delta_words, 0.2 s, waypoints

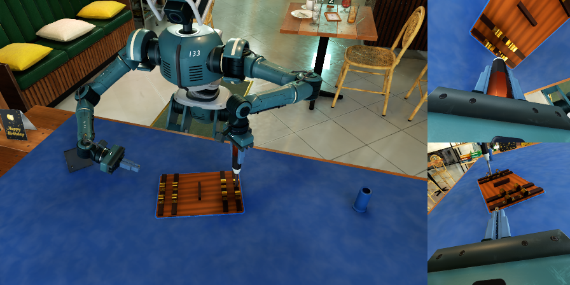R -321 840 858, 93 30 -22, -22 -3 -97, 2. L 59 741 800, 0 100 0, -52 0 85, 31. Base. Camera 1663, -2 64 76, 100 3 0

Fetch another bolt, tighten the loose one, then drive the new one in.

R right 0 close 2 L right 1 up 2 ccw 1 close 31 B500500500
